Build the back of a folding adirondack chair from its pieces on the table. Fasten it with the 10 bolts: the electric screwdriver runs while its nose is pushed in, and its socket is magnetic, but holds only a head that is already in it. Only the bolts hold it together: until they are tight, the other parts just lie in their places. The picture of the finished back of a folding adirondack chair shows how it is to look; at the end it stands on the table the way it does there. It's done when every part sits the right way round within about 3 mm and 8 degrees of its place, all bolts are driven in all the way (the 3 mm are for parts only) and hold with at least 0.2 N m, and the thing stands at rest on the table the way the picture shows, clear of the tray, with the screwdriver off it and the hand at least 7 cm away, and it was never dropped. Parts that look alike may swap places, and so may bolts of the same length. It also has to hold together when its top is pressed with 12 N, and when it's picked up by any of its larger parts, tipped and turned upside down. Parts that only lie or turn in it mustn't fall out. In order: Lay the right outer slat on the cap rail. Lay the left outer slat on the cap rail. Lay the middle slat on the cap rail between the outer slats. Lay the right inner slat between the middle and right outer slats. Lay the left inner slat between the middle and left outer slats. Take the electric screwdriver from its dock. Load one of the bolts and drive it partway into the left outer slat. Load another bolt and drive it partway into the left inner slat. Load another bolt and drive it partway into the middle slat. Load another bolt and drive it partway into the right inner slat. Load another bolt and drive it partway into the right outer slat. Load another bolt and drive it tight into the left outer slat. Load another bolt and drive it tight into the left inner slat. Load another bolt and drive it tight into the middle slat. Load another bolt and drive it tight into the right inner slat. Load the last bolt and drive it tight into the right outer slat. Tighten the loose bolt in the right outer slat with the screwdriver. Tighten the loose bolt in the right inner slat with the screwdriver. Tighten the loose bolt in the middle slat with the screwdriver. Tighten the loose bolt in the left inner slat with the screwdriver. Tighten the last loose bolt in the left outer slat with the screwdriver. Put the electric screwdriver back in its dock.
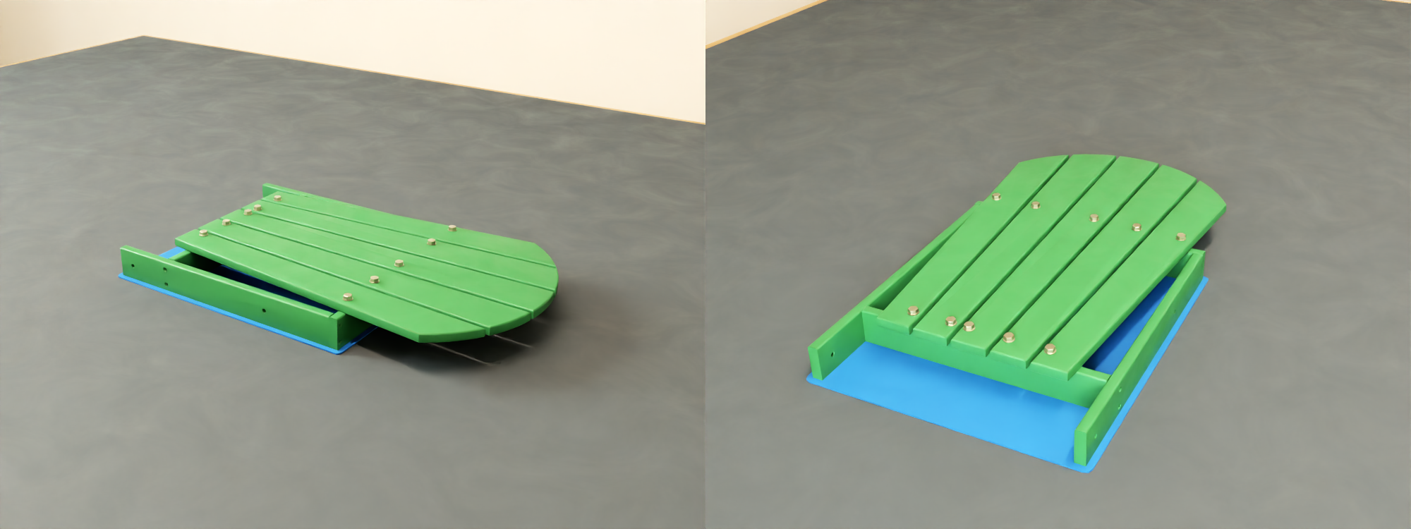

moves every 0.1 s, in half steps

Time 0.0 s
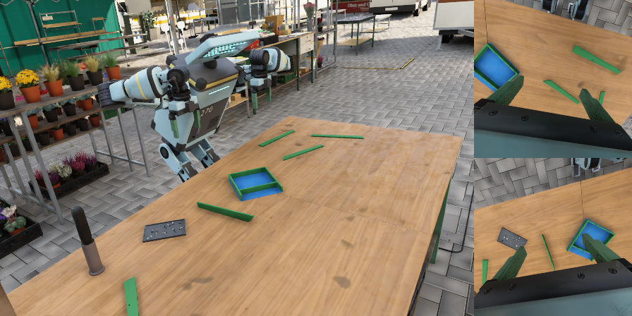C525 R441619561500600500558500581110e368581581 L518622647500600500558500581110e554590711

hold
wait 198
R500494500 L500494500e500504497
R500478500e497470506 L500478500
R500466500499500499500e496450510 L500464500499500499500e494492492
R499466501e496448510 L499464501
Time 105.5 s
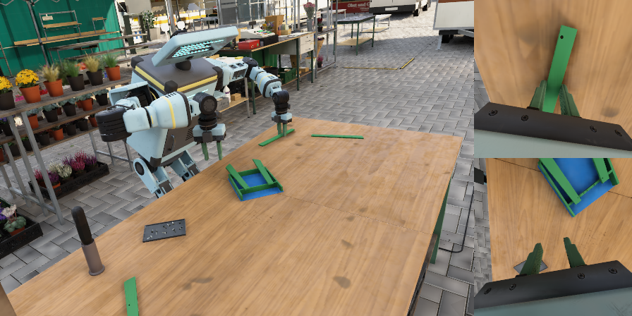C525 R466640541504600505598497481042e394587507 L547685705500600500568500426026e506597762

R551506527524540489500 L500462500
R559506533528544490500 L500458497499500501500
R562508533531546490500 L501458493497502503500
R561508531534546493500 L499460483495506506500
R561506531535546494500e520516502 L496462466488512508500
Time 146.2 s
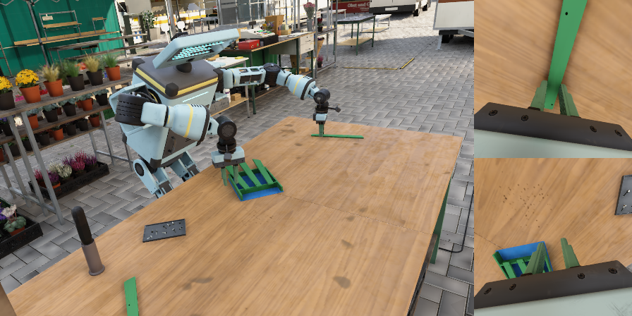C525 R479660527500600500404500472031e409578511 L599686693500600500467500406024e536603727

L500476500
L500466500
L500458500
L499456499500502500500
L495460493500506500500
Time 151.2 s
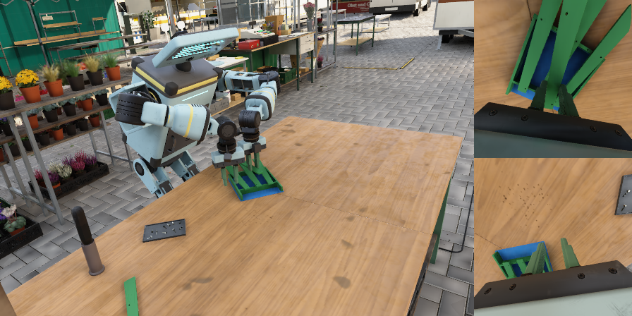C525 R479660527500600500404500472031e409577511 L500669571500600500588500548024e528597643

L467508459500538500500
L476516470500528500500
L485522481500516500500
L492524490500508500500
L497518497
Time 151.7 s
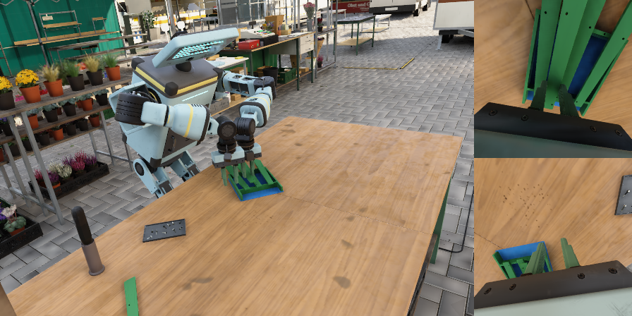C525 R479660527500600500404500471031e409577511 L496674565499600500595500531024e522601636

L500510500
L500504500
hold
hold
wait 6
L499504501497502500500
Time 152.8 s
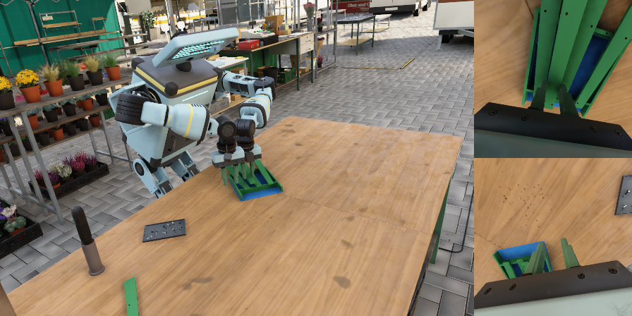C525 R479660527500600500404500472031e409577511 L496675565500600500595500531024e521602635

L499510504494502500500
L499514504493500499500
L500514503494500497500
L501512501
L501510501
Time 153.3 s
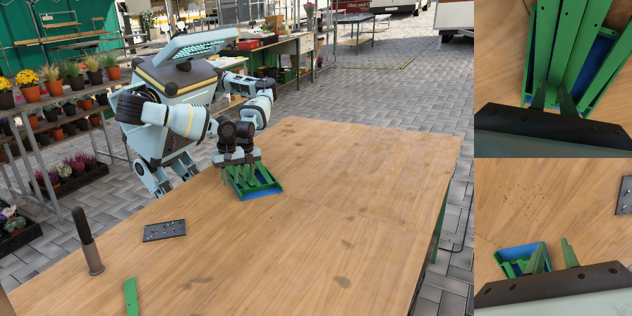C525 R479660527500600500404500472031e409577511 L495678565501600495595501530024e523603637

L500508500
L500506500
hold
L500502500500500500514
L500502500499500501505
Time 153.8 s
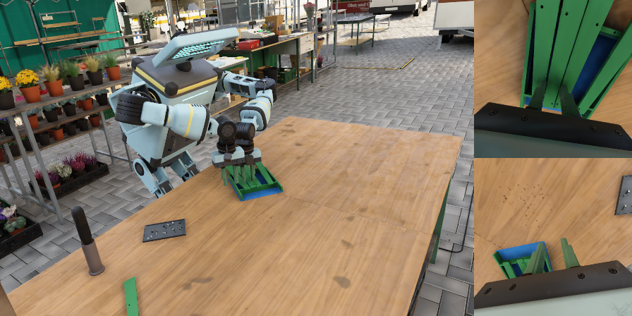C525 R479660527500600500404500472031e409577511 L495680566500600496595501530035e523604637

hold
hold
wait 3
L500498500
L500494500
L500490500
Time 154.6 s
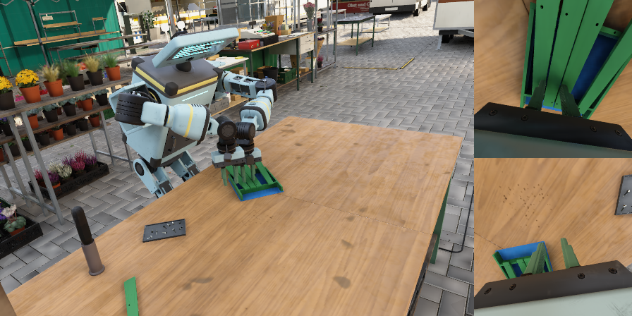C525 R479660527500600500404500472031e409577511 L495679566500600495595502530029e523604638

L500486500
L500480500
L500474500
L499472499
L499472499
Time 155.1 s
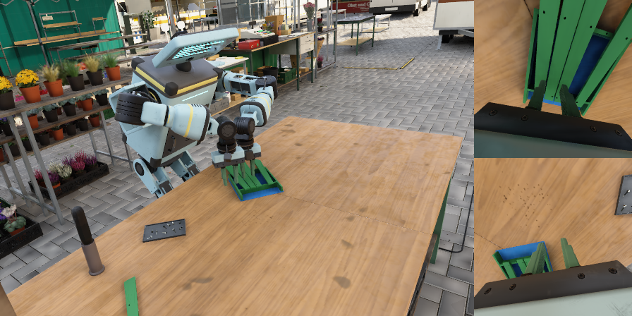C525 R479660527500600500404500472031e409577511 L495673565500600495595502530029e524601638

L500480500
L501488501
hold
L500498500
hold
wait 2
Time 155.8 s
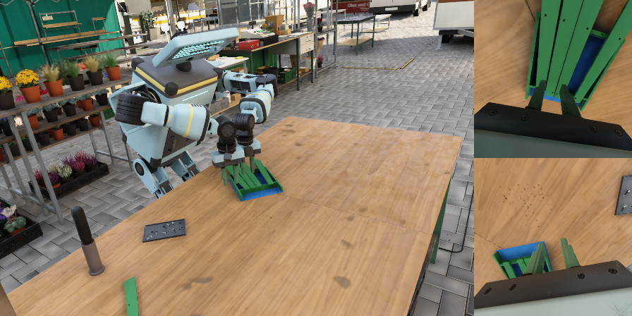C525 R479660527500600500404500472031e409577511 L495670566500600495595502530029e524599638

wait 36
R500500494500500500515 L503500503500498500500
R499498486 L509498511500494500500
R501494469 L521496522500486500500
R502490448500498500500 L534494537500476500500
R503488429500496500500 L545492552501468501500
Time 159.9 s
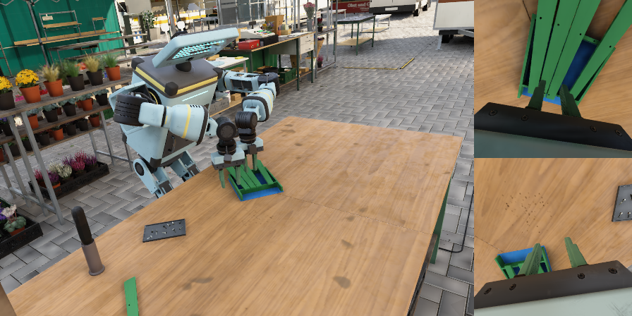C525 R479659520500600500404500471046e407578510 L500669570500600495592502540029e528598643

R502486415500496500500 L554490563503460503500
R502486407 L558490567503456503500
R501486404500498500500 L559488565501456501500e536482568
R501486404500496500500 L559488565501456501500
R501486404 L560488568503456503500
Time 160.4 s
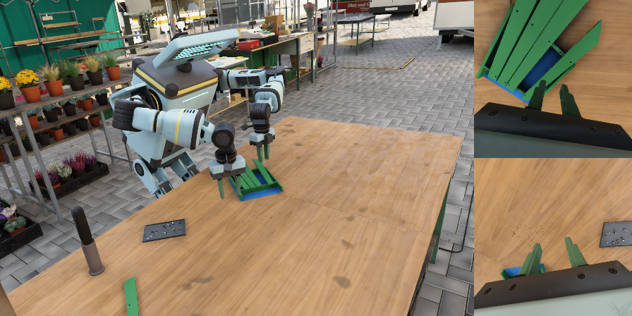C525 R480655495500600501405500468046e406582509 L515667588500600497569502573029e538595662

R503484408499496499500 L561486567501456501500
R501490419 L561488567501456501500
R500492435 L560490568501456501500
R502494456497498500500 L558490567503456503500e512488570
R502496477e516498506 L560490568504456501500
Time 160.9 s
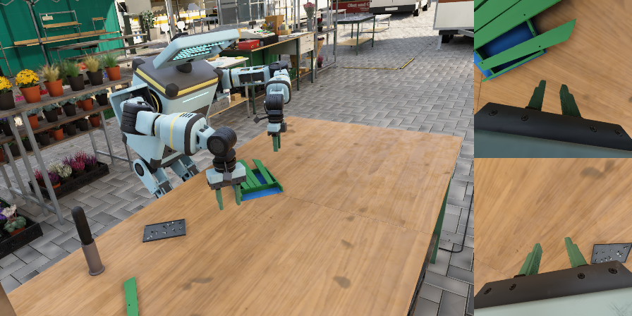C525 R480652476500600501406501466046e412586510 L530664604500600498537502593029e543592682

R501498490 L560488568503456500500
L557486563500460500500e499490564
Re500498500 L549490556501464501500
R501502501 L540496545503470500500
L527502533503480500500
